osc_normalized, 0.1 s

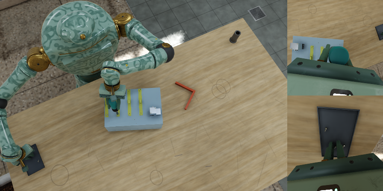R 500 -522 15, 0 0 -100, 34 -94 0, 11. L 523 11 303, 41 -23 -88, -50 -87 0, 33. Base. Camera 863 8 1384, -29 13 -95, 43 90 0

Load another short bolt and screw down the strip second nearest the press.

[-0.001, 0.001, 0.016, 0.000, 0.000, -0.007, 0.80, 0.000, 0.000, 0.000, 0.000, 0.000, 0.000, 0.99, 0.000, 0.000, 0.000]
